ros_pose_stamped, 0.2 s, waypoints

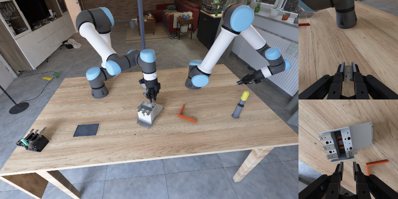R 422 24 188, 6 6 -100, -70 72 0, 24. L 204 743 86, -30 -71 -64, -88 46 -10, 17. Camera 1102 -23 760, -76 2 -65, 8 100 -6
right_pose: {position: {x: 0.4215, y: 0.0242, z: 0.1882}, orientation: {x: -0.376, y: 0.926, z: 0.015, w: 0.038}}
right_gripper: {position: 0.0242}
left_pose: {position: {x: 0.2045, y: 0.7432, z: 0.0856}, orientation: {x: 0.453, y: -0.783, z: 0.258, w: 0.339}}
left_gripper: {position: 0.0167}

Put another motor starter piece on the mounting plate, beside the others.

right_pose: {position: {x: 0.4232, y: 0.0283, z: 0.2083}, orientation: {x: -0.255, y: 0.962, z: 0.040, w: 0.083}}
left_pose: {position: {x: 0.2329, y: 0.7232, z: 0.1198}, orientation: {x: 0.370, y: -0.822, z: 0.287, w: 0.324}}
left_gripper: {position: 0.0000}
